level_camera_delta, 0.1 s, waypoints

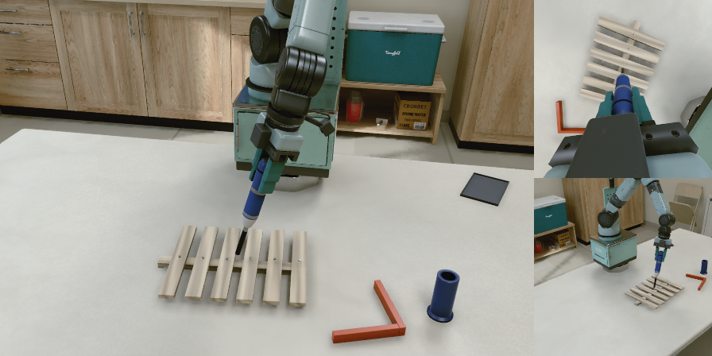R -3 471 861, -28 96 2, -42 -14 90, 32. Camera 682, 1 47 88, 100 -1 0

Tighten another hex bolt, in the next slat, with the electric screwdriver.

R490492502499501482468
